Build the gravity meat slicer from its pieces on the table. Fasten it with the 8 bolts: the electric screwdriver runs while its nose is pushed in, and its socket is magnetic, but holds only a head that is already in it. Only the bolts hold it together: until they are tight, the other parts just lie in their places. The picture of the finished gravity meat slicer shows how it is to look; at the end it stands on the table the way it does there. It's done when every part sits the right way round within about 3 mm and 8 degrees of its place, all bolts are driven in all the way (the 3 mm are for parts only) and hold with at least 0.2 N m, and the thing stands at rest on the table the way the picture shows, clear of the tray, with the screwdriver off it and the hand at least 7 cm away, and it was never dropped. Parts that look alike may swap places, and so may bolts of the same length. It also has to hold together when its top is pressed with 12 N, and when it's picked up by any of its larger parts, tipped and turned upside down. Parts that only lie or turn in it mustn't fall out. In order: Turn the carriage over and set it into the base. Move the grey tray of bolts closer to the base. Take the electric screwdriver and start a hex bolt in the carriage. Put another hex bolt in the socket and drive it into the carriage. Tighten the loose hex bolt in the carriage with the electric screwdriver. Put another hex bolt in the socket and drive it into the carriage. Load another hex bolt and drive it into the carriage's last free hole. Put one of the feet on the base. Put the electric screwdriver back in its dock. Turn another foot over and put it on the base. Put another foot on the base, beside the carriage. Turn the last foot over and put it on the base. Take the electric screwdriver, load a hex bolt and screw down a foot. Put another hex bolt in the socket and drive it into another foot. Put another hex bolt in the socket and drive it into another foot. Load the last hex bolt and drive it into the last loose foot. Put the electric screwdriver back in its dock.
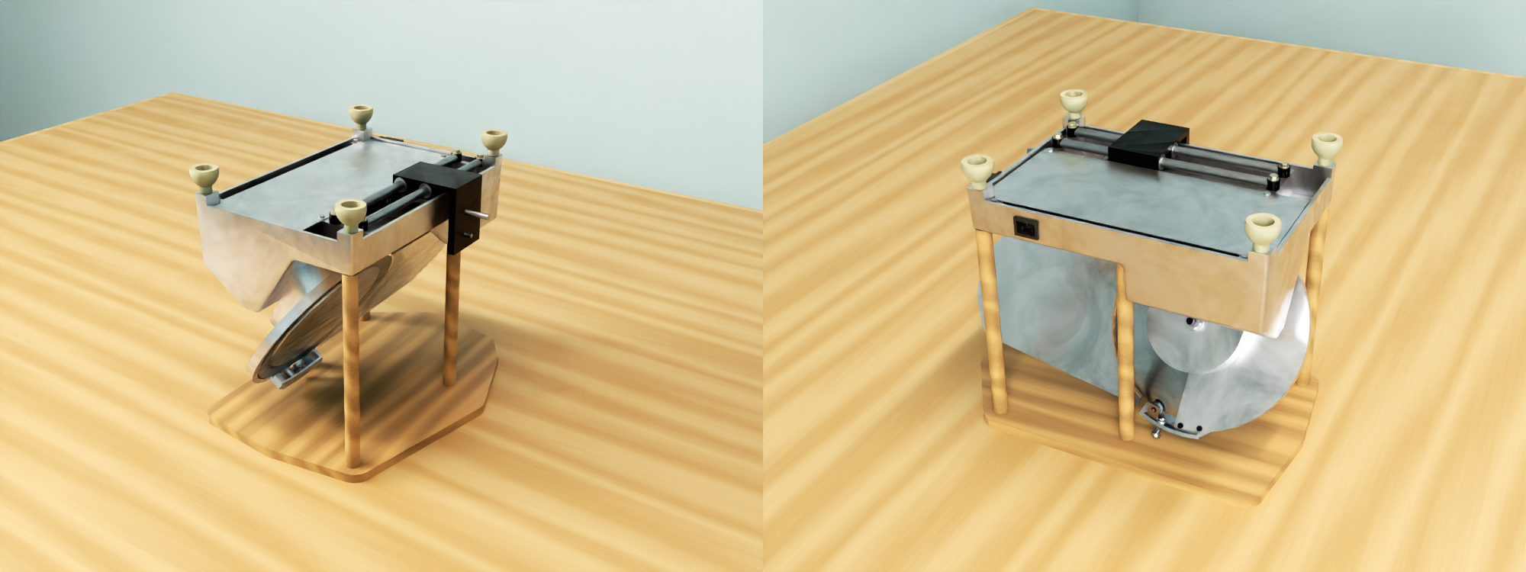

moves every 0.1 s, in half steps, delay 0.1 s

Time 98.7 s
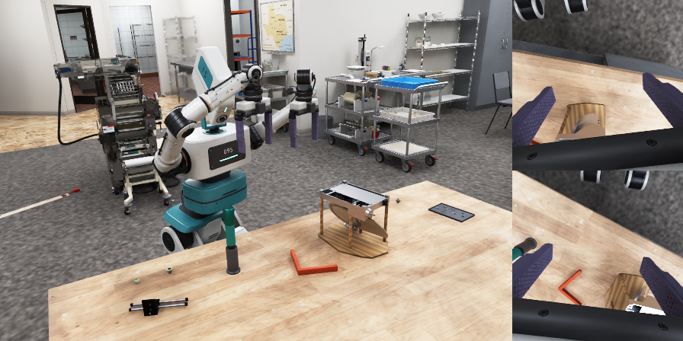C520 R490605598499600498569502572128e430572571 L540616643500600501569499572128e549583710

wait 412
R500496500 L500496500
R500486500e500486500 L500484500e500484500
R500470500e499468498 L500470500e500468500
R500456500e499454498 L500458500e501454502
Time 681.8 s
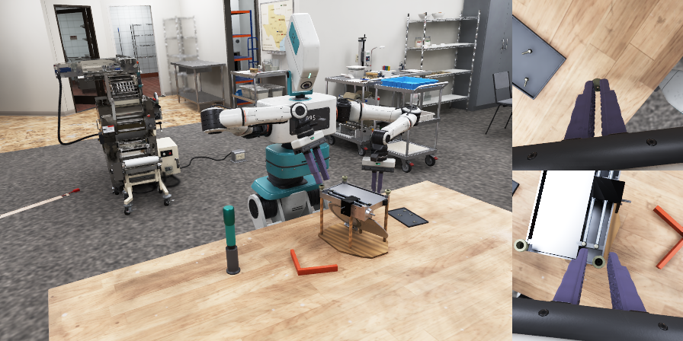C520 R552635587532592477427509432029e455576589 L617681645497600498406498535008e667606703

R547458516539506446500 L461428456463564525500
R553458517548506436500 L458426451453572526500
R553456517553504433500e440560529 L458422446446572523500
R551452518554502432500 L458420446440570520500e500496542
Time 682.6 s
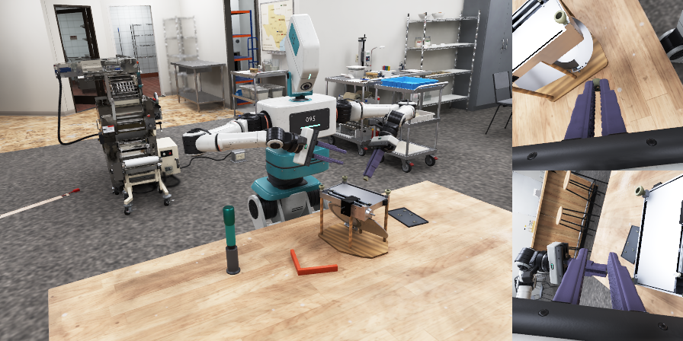C520 R570615593591536521470591472029e436599596 L601648624449576460471529591008e668603720

R519476505528496469500 L461416451417544502500
R512486504516496481500 L460414454413538499500
R505494501 L462414453411532496500
R501498502 L467420454413522495500
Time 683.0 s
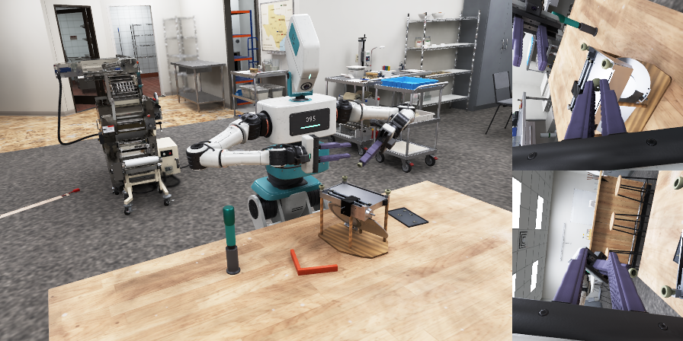C520 R575608594596501529500600499029e439611596 L591627612428540443502583556008e667609720

R501500502502500499500 L472428458419514493500
R501500502 L479440469431508495500
R500500500500500500500 L483460480454504498500
L489478490473500498500
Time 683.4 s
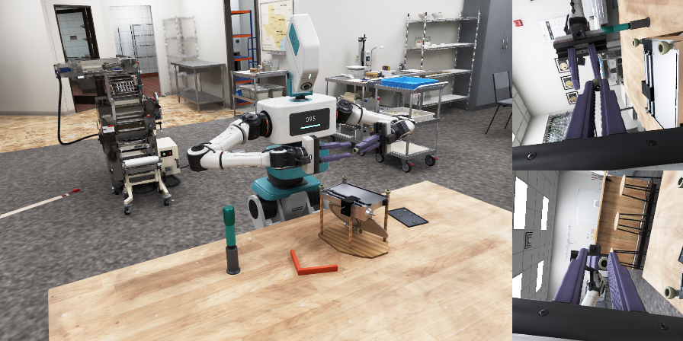C520 R576608594596499529501600500029e439612595 L585611603422508438510599499008e665622713

L495490496
hold
hold
hold
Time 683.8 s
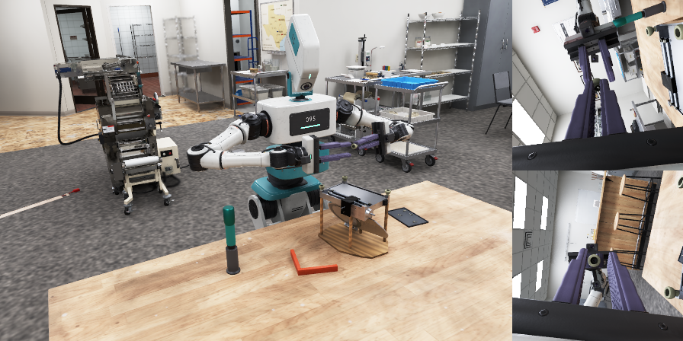C520 R576608594596499529501600500029e439612595 L584608601422501438511598487008e663626712

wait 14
R505500504
R510498508
R516498514
R520498518
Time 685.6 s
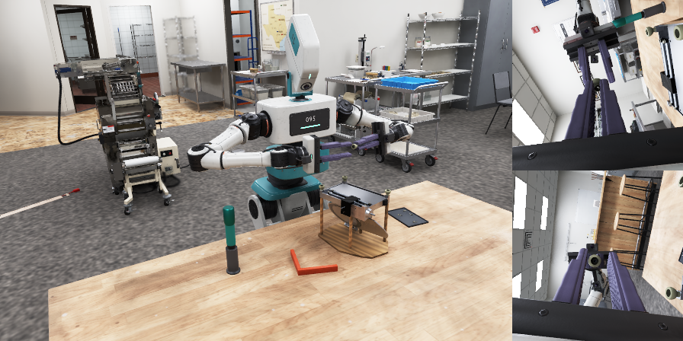C520 R577608595596499529501600500029e439612595 L583608601422501438512599487008e663626712

R519498516
R516498514
R511500510
R509500506
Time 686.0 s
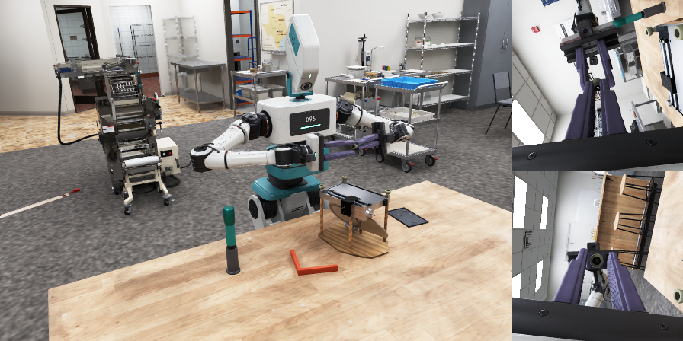C520 R581607598596499529501600500029e442612593 L583608601422501438512599487008e663626712

hold
hold
R500500500500500500471
hold
hold
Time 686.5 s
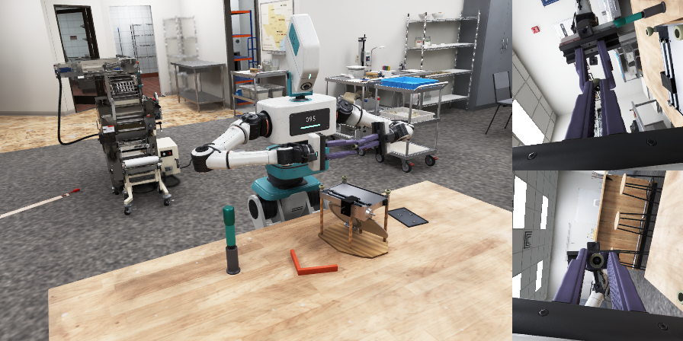C520 R582607599596499529501600500029e443612593 L583608601422501438512599487008e663626712

hold
hold
hold
hold
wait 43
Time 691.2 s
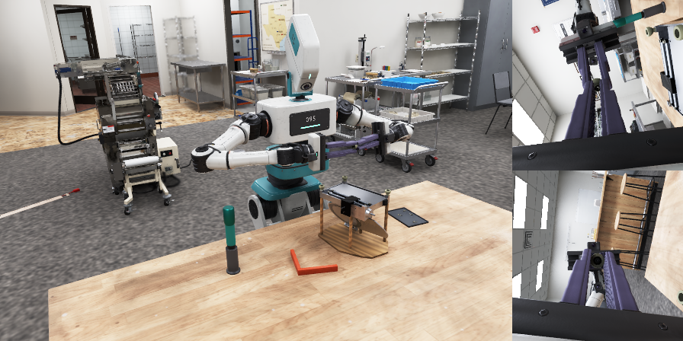C520 R582607599596499529501600500019e443612593 L583608601422501438511599487008e663626712

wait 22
L500500500500500500514
L500500500500500500508
hold
hold
hold
R495500496 L504500502
R492500491 L509500506e495508510
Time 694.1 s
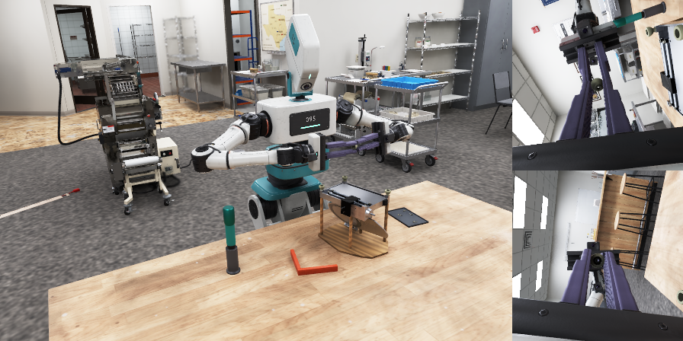C520 R582607599596499529501600500019e443612593 L583608601422501438511599487016e663626712

R486502481496502505500 L517504513505500501500
R479508469492502510500 L526510519512500504500
R480520459480502521500 L536520520529498506500
R487530447467504534500 L541532517548498510500
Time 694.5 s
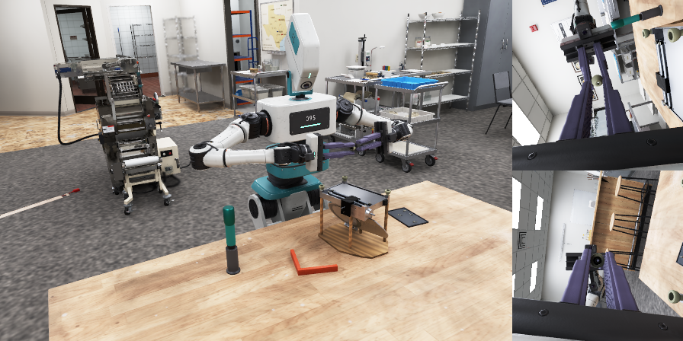C520 R579608596596502528499600497019e441609594 L586609604422502438511599490016e663626716

R497540437456504548500 L545544512565492514500
R503548428448504557500 L545556508580486517500
R502548422444502562500 L545558505588480517500
R498548419443502565500 L545558508588474517500
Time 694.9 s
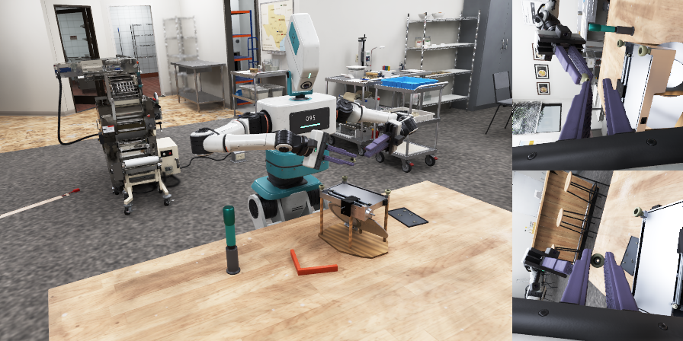C520 R578616582589542519466588467019e445593590 L597619607424524439499592538016e666615721

R495546419444498567500 L546558510584466515500
R495544419447496567500 L546558510583460513500
R495540426451496562500e609428495 L546560510582454511500
R493536434457494556500 L546560510578448509500
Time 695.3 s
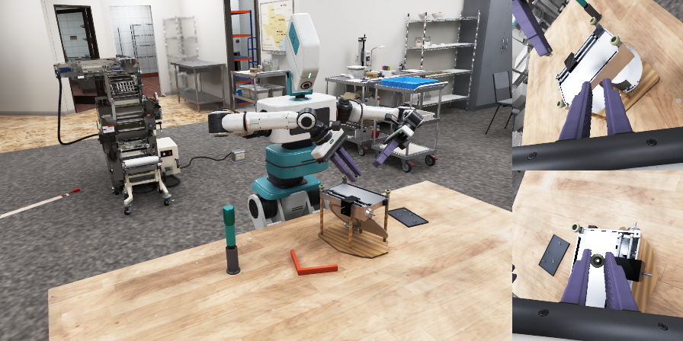C520 R577625567563578498436549440019e465576586 L605630609432549446478557579016e667608718

R494528452470494544500 L544556511574444506500
R498526473483496529500 L547554511570440504500
R500520488490496515500 L549554512566434500500
R502514499 L548552513563430497500
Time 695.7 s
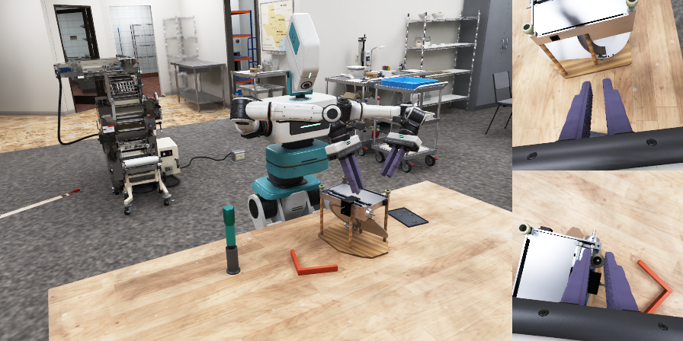C520 R576632554530592476428505431019e483568586 L615643612447574458442505582016e668604711

L548552513559428492500
R501504502 L549552512554424488500
R501502502500500500500 L550550514547422485500
R501500502 L552550513543420483500
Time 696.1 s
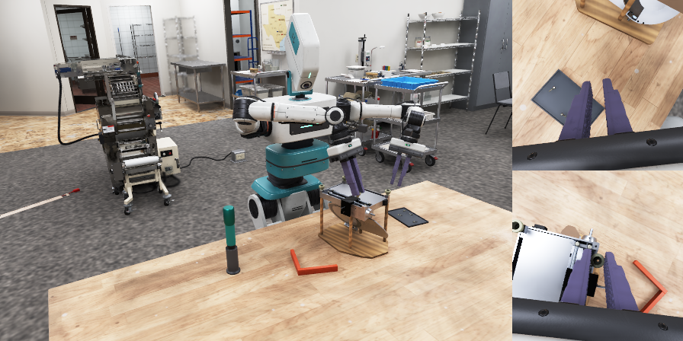C520 R576635553527593473429500430019e484568586 L628656615471593477407478528016e667601702

L547546511537424480500e490488452
L541540510529434478500
R500500500 L530528507519450481500
L520518506512466488500
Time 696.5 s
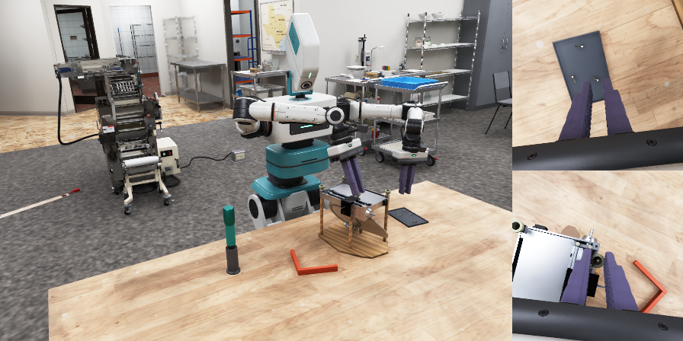C520 R576635553527593473429500430019e484568586 L638666618494600494405492469016e665599692

L510510505506482494500
L504504502
hold
hold
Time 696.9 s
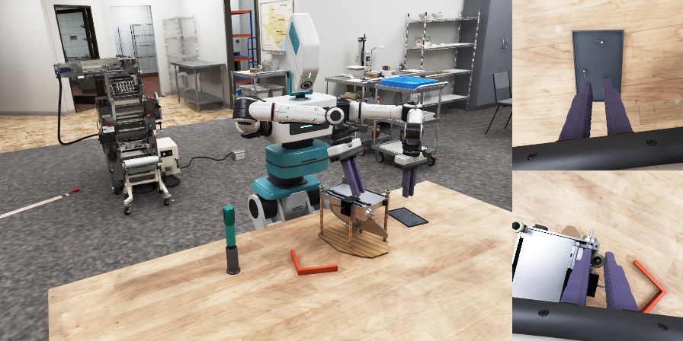C520 R576635553527593473429500430019e484568586 L641668619500600499411500454016e664599690

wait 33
R503502498502500499500
R508506493503500498500
R513512487503500498500
R518516484504500495500
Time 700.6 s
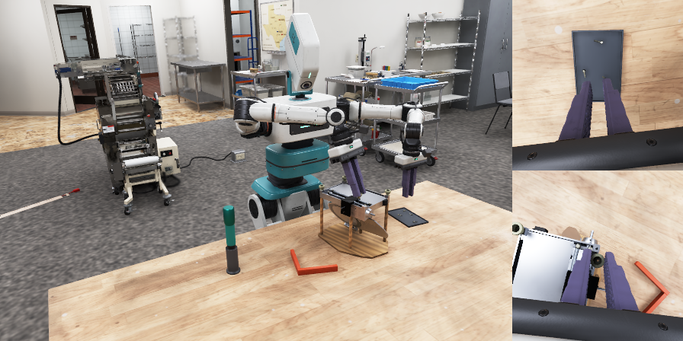C520 R577636552527593475429502430019e485569586 L641668619500600499411499454016e664599690

R517518485504500495500
R512516488502500496500
R509514495502500499500
R503512498
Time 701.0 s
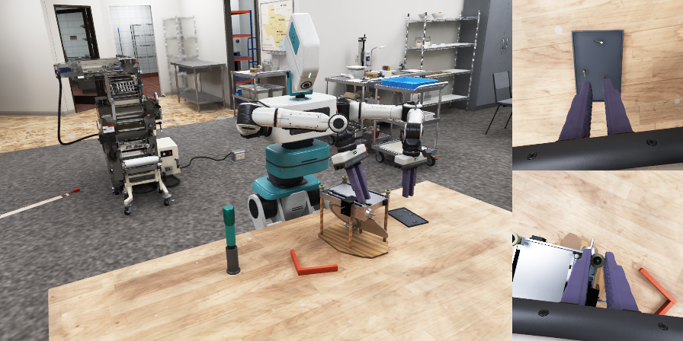C520 R580639549530593477429506430019e487572584 L641668619500600499411499454016e664599690

R500512500
R500510500500500500515
R500504500500500500510
R500504500
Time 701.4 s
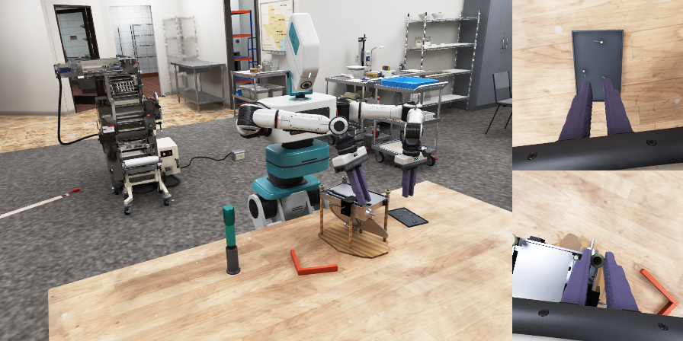C520 R581641549530593477429506430019e488573584 L641668619500600499411499454016e664599690

hold
hold
hold
hold
R500500500
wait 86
L501502502500500500497
R500494500 L506508506500500500507
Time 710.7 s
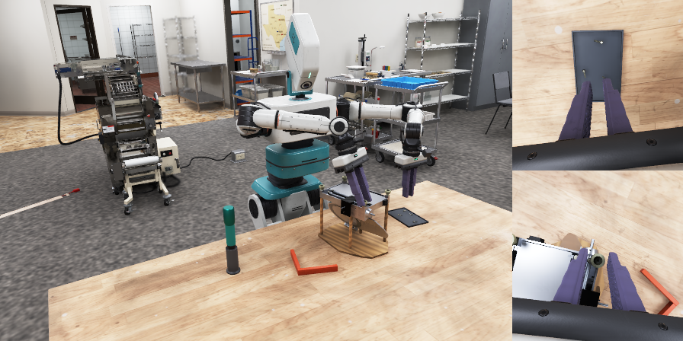C520 R581642549530593478429506430029e488573584 L641668619500600499411499454016e664599690

R501484502 L512518512500502500490
R498474501 L516534518500502500496
R490468499 L517548520500502500500
R470468497 L518554517
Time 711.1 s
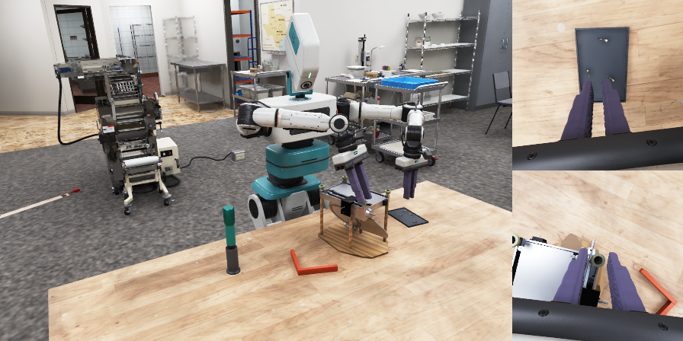C520 R581638549530593477429506430029e488572584 L643672621500600499411499455005e665601692

R451474497 L513550513500502500500
R428482493 L507538508
R410490491e417496510 L501522502
R402496492 L500510500
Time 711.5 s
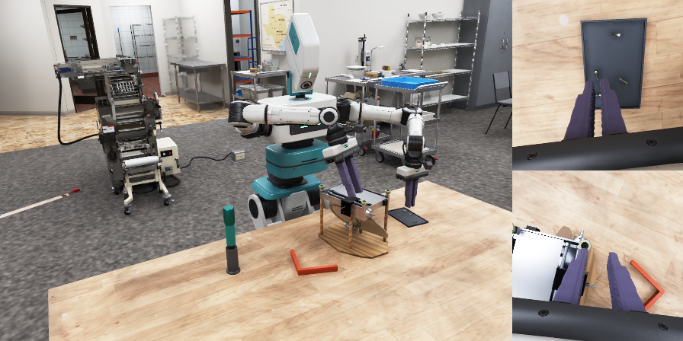C520 R570633548530593477429506430029e478570585 L645683624499600500410499456009e665605695

R401500495
R403504494501504502500
R404506493502510503500
R404514493503524510500
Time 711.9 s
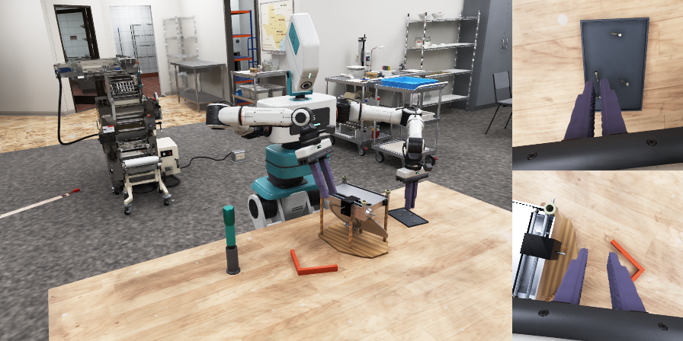C520 R551632547530593477429506430029e458573589 L646684624500600499410499456009e665606695

R404524493502542515500e465498516
R407532489500560519500
R407536489496572521500
R405536490489578521500
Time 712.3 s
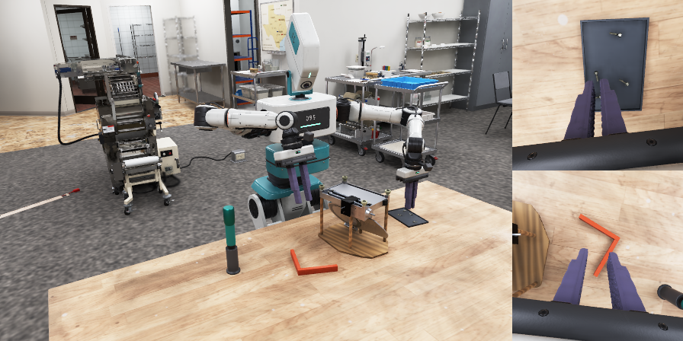C520 R528637544513595471411499455029e449573593 L646684624500600499410499456009e665605695

R406532492482578520505e509490499
R404528493475578517500
R402526492469578514520
R400524490462574514500
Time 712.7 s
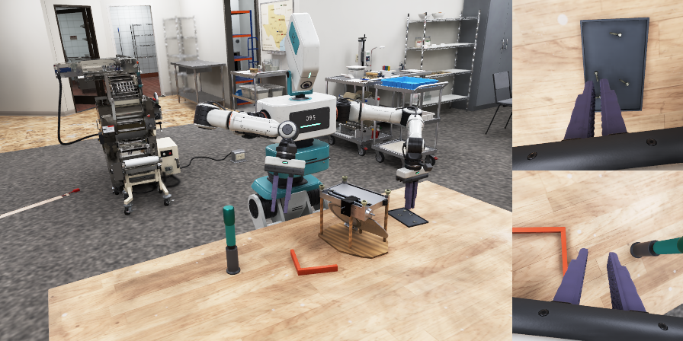C520 R507644542481590461402485514029e449573593 L646684624500600499410499456009e665606695

R403518491456570513520
R410512491457562510500
R423508493460550508506
R444506497469534507500
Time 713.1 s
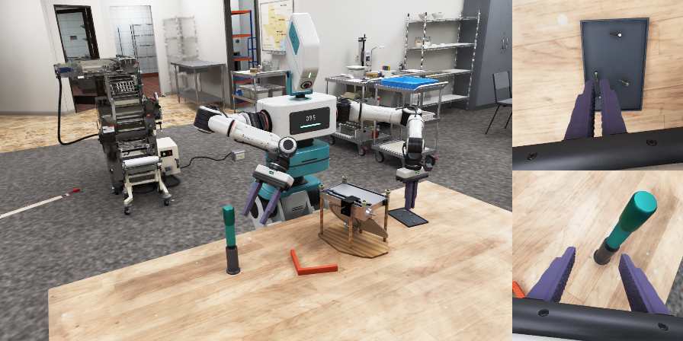C520 R486648539451574453424491565064e450576591 L645684624500600499410499456009e665606695

R465504500479520504500
R483500499489510502500
hold
R500500500
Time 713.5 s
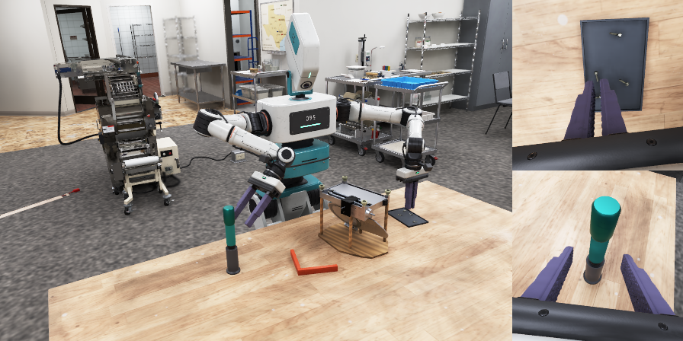C520 R477649539441564451437501578070e450578591 L645684624500600499410499456009e665606695

hold
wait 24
R497502499500500500495 L500504500
R491508494 L502510499
R483518487500500500485 L502518499
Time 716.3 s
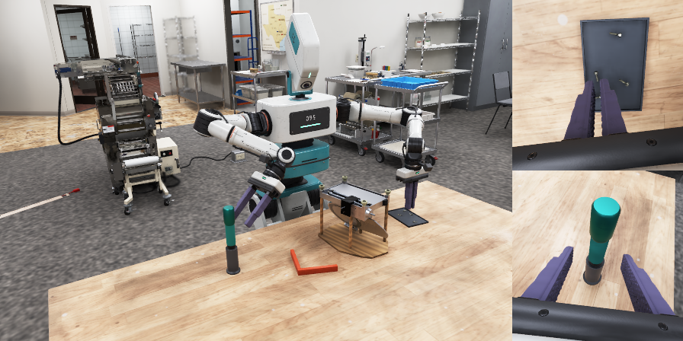C520 R477649539441564451437501578070e450578591 L646684624500600499410499456009e665606695

R471530480e480530503 L500522500
R466538474500500500489e474542504 L498524501
R463540473e475542506 L499520498
R467536476 L500516500
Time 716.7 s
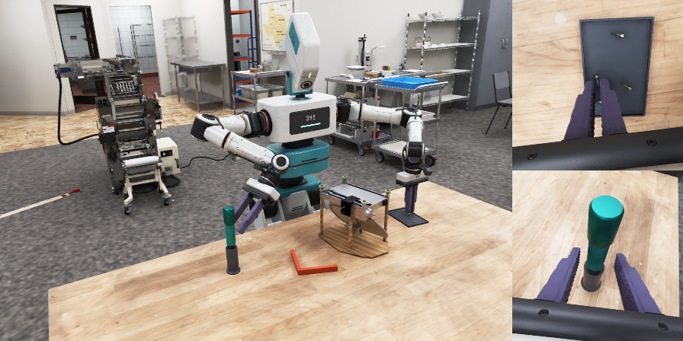C520 R471655534440564452438501578051e446584591 L646689624500600499410499456009e665607695

R471528480 L500510500
R480522486e489518505 L500506500500498500491
R488514491
R494508494
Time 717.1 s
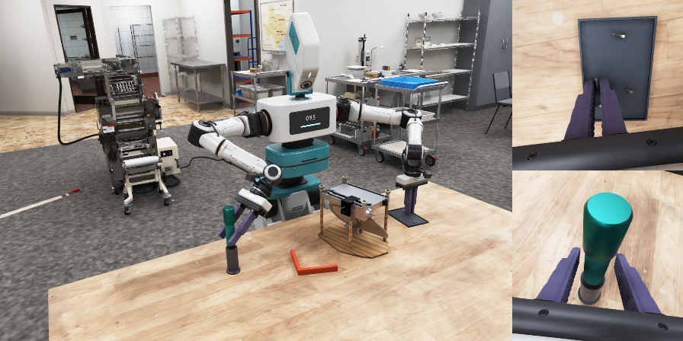C520 R465661530440564452438501578051e443589592 L646691624500600499410500456009e665608694

hold
hold
R500500500500500500460
R500500500500500500460
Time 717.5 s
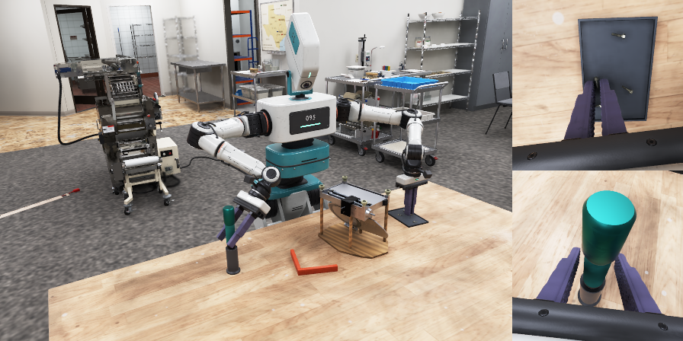C520 R464663529441564451437501578051e442590592 L646691624500600499411499455009e665608694

R500500500500500500460
hold
R498500501501500502469
hold
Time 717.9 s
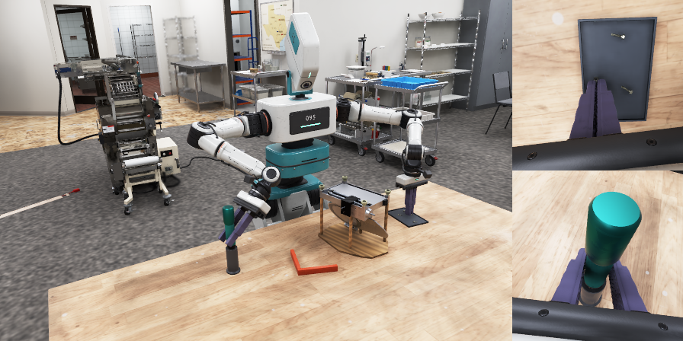C520 R464663529441564451437501578031e442590592 L645691624500600499411499455001e665608694

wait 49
R497494502
R497484502
R497466502
R499448503
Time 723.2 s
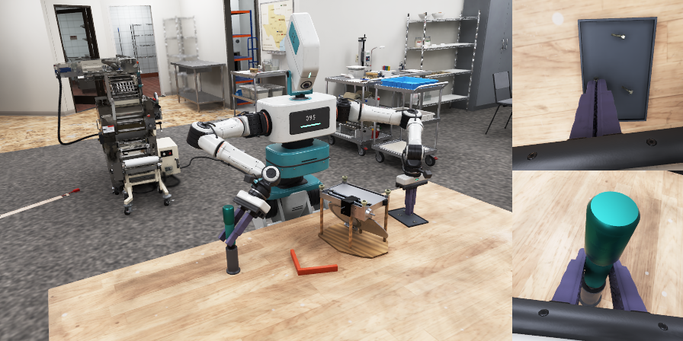C520 R464662529441564451437501578031e442589593 L645691624500600499411499455001e665608694

R503432501
R503422498
R505418497
R509418499500498500500
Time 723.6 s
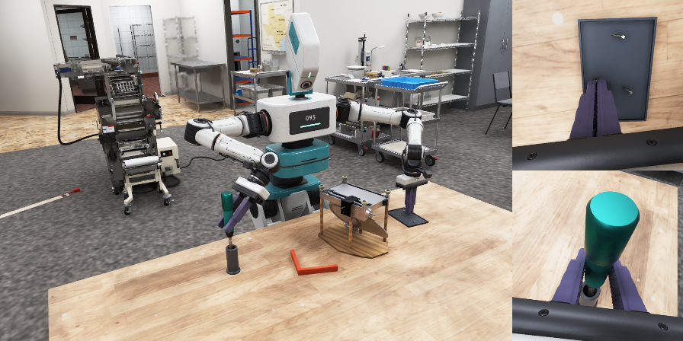C520 R464650529441564452437501578031e439586595 L645691624500600499411499455001e665608694

R522424498500488500500e496474509
R540432497500478500500
R564446494500466500500
R585458493500456500500
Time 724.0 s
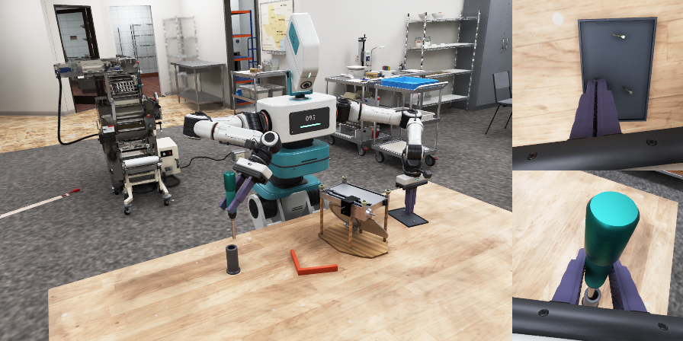C520 R469632529445565447431501572031e438581597 L645691624500600499411499455001e665608694

R595466498500448500500
R599470505500444500500e495488508
R600472519500444500500
R603474531500444500500
